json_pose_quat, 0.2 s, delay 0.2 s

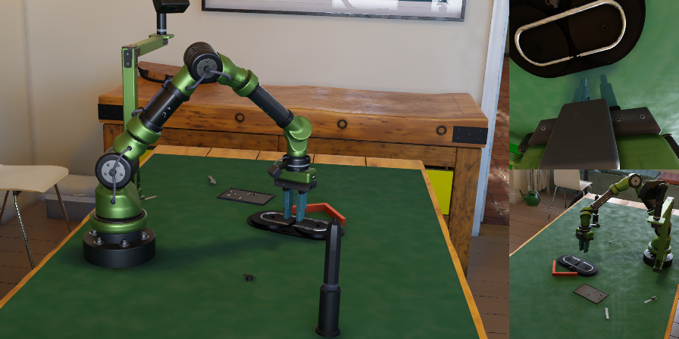R 400 177 825, 0 0 -100, 93 -38 0, 24. Camera 495 -1532 1449, -11 95 -29, 99 12 3
{"arm": {"position": [0.400, 0.177, 0.825], "rotation": [0.001, 0.830, 0.557, 0.002], "gripper": 0.024}}

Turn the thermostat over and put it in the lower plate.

{"arm": {"position": [0.385, 0.073, 0.825], "rotation": [0.002, 0.843, 0.538, 0.000]}}
